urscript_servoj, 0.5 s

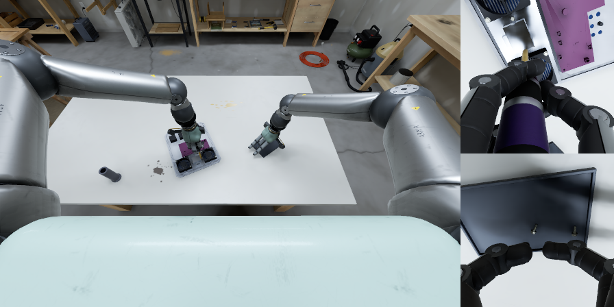R joints 82 30 -117 79 -50 -7 17, 598 -199 37, 15 5 -99, -54 84 -4, 8, tips 0 -14 128, 23 95 136, 0 12 130, -23 93 137. L joints 97 30 -121 102 -59 -2 -20, 522 153 135, 7 -3 -100, 100 -1 7, 24, tips 0 8 144, 23 -2 147, 0 -33 146, -23 10 140. Torso joints 798. Base. Head 0 60. Camera 122 -1 747, 50 0 -87, 0 -100 0
servoj([1.4292, 0.5278, -2.0404, 1.3845, -0.8724, -0.1147, 0.2882]) # right
rq_move(238) # right
set_thumb([0.000, -0.014, 0.128]) # right
set_index([0.023, 0.095, 0.136]) # right
set_middle([0.000, 0.012, 0.130]) # right
set_ring([-0.023, 0.093, 0.137]) # right
servoj([1.6993, 0.5240, -2.1087, 1.7751, -1.0321, -0.0385, -0.3522]) # left
rq_move(207) # left
set_thumb([0.000, 0.008, 0.144]) # left
set_index([0.023, -0.002, 0.147]) # left
set_middle([0.000, -0.033, 0.146]) # left
set_ring([-0.023, 0.010, 0.140]) # left
set_torso([0.798])
set_base([0.000, 0.000, 0.0000])
set_head([-0.0015, 1.0487])

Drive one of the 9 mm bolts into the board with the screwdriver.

servoj([1.5036, 0.4934, -2.1731, 1.4163, -0.7962, -0.0892, -0.3659]) # right
set_index([0.023, 0.101, 0.130]) # right
set_middle([0.000, 0.013, 0.130]) # right
set_ring([-0.023, 0.102, 0.129]) # right
servoj([1.6945, 0.5227, -2.1115, 1.7732, -1.0291, -0.0437, -0.3528]) # left
rq_move(236) # left
set_thumb([0.000, -0.009, 0.135]) # left
set_index([0.023, -0.001, 0.146]) # left
set_middle([0.000, -0.006, 0.138]) # left
set_ring([-0.023, 0.011, 0.140]) # left
set_torso([0.799])
set_base([0.000, 0.000, -0.0004])
